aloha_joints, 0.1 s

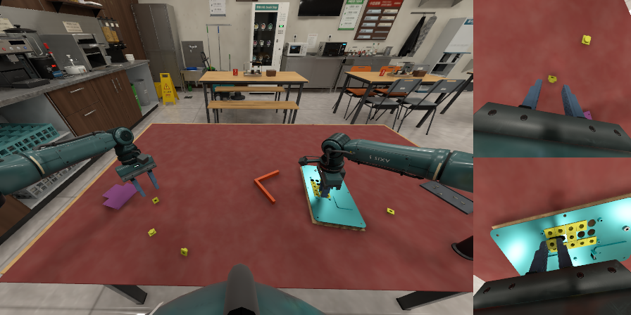R joints 88 47 -104 84 -96 80 -44, 513 -317 47, -1 -15 -99, 99 -14 1, 19. L joints 80 50 -92 67 106 -88 -118, 500 335 58, -23 -26 -94, -73 68 0, 40. Torso joints 333. Base. Camera 116 2 514, 79 2 -61, 2 -100 0
[1.402, 0.878, -1.605, 1.171, 1.848, -1.536, -2.056, 0.36, 1.532, 0.829, -1.814, 1.464, -1.671, 1.396, -0.766, 0.17, 0.333, 0.000, 0.000, 0.000]

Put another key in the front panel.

[1.402, 0.878, -1.605, 1.171, 1.848, -1.536, -2.056, 0.36, 1.522, 0.826, -1.813, 1.455, -1.669, 1.386, -0.764, 0.11, 0.333, 0.000, 0.000, 0.000]
